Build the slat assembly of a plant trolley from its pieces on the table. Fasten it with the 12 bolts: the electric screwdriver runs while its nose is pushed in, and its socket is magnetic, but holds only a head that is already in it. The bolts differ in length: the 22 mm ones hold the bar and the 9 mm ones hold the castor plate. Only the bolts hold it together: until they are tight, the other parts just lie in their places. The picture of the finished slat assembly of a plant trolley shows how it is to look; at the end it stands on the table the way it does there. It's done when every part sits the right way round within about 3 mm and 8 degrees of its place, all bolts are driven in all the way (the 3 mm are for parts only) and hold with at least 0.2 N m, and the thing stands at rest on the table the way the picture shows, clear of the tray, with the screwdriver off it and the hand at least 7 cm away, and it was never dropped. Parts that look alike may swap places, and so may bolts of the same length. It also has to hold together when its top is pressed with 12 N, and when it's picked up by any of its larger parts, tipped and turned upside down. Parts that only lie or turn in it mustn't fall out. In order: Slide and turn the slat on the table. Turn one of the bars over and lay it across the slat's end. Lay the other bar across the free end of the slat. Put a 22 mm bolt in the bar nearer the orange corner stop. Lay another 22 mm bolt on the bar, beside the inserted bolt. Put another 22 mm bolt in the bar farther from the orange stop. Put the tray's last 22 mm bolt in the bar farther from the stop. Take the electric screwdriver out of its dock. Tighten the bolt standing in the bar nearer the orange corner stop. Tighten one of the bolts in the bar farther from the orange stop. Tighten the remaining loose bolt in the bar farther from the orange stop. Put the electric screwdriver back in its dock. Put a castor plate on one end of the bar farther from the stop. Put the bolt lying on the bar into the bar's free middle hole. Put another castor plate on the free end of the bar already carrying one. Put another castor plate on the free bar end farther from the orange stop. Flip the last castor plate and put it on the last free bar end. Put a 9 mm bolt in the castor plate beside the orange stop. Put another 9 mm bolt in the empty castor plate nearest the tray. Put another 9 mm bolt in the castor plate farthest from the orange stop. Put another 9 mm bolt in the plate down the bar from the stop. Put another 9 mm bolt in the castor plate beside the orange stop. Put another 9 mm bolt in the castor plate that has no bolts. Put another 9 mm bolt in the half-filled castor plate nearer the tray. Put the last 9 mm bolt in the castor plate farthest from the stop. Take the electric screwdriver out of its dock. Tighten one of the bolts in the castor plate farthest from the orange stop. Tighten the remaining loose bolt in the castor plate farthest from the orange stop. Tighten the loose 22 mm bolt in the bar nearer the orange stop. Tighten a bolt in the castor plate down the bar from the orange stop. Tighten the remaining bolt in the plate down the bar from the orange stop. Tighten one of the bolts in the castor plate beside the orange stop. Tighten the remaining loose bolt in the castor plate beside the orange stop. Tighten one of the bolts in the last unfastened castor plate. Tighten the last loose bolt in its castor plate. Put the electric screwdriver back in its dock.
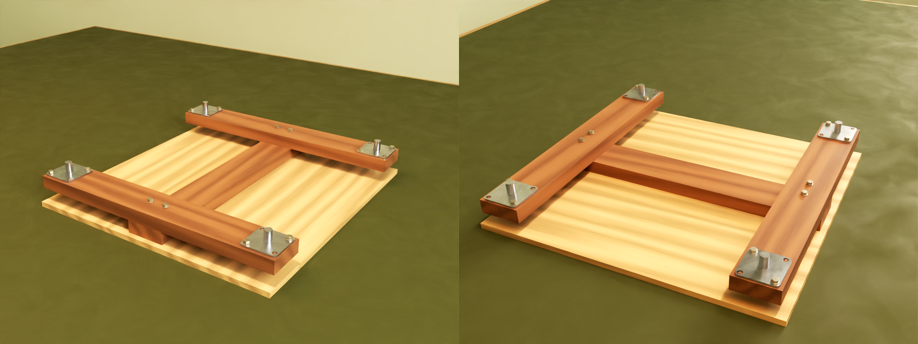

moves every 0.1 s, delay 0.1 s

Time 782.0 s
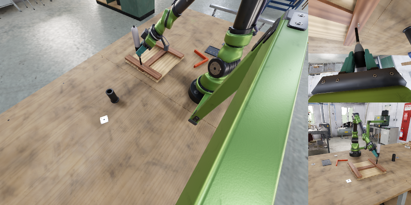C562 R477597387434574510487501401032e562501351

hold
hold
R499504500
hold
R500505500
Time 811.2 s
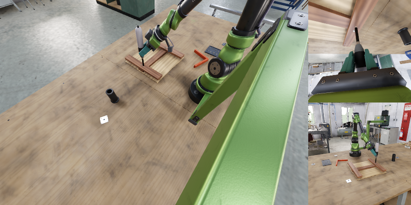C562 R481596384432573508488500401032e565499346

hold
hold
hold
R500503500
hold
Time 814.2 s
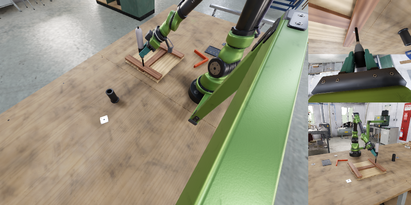C562 R481597384432573509488500401032e564500346

hold
hold
hold
hold
hold
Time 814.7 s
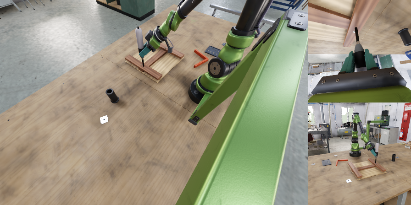C562 R481597384432573509488500401032e564500346

hold
hold
hold
hold
R500503500
hold
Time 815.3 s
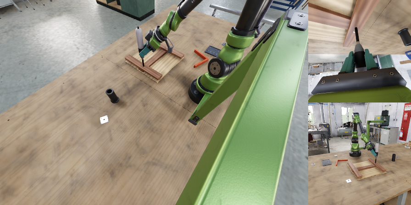C562 R481597384432573509488500401032e564500346

hold
hold
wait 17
R500501500
R500498500
R500497501499500500500
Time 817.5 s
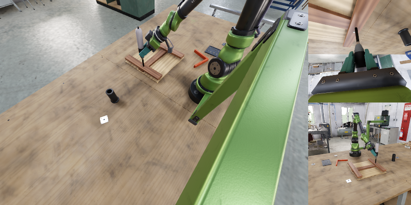C562 R481597384432573509488500401032e564500346

R500498503496500500500
R500499507492501501500
R501499509489501502500
R502499511487500502500
R501500512486500502500
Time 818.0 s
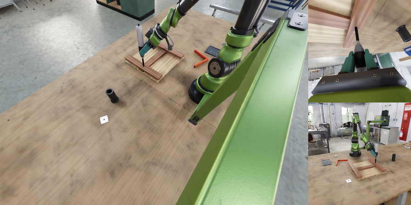C562 R482596386432573501487489401032e564500350

R501501512485501503500
R502501512486501503500
R502502511486501503500
R501503511486501503500
R501503509488500503500
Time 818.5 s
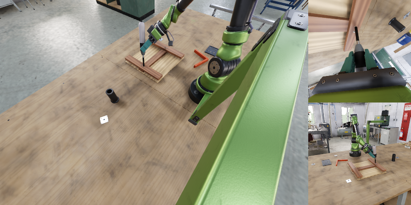C562 R483598392429568482488463408032e561504363

R500501507491500502500
R499498504494500501500
R498493500
R494489495501500498500
R488484489503500496500
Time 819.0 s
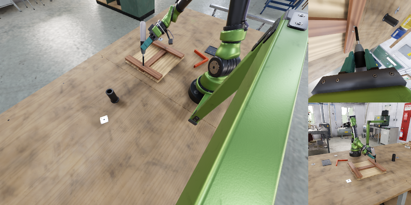C562 R483598395428563472489449415032e561507370

R480481483505501495500
R473479476507501494500
R470479471508501493500
R470480469508502493500
R471482466509502494500
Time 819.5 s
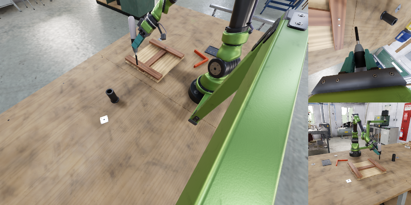C562 R471588385435573479483459410032e559502356

R472484462510502495500
R473486460510503497500
R473488458509503498500
R475490456509503499500
R477492455510503501500
